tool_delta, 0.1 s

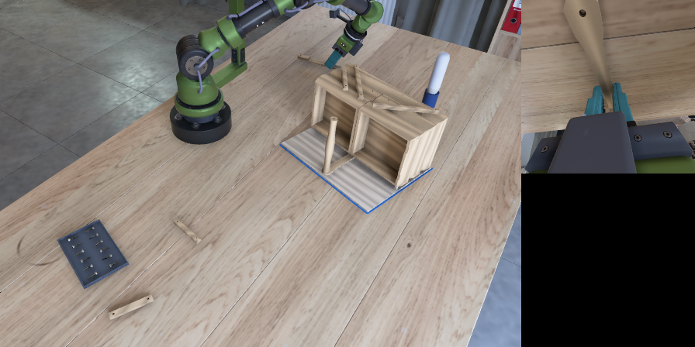R 237 740 1303, -39 89 23, -50 0 -87, 17. Camera 1533, 0 69 72, 100 -1 0

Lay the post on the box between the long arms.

R491504464500502499495
